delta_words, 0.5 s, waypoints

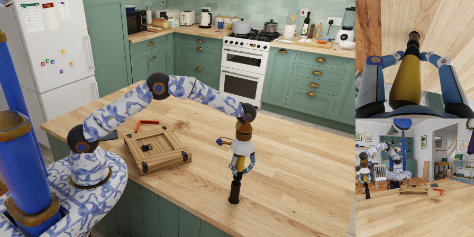R 251 701 825, 2 100 -5, 74 1 67, 29, tips 0 -32 146, 18 7 146, -15 6 146. Base. Camera 868, 0 49 87, 100 0 0

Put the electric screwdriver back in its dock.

R down 9 tipaway 0 close 15t500536480i472476477m526479477 B500500500
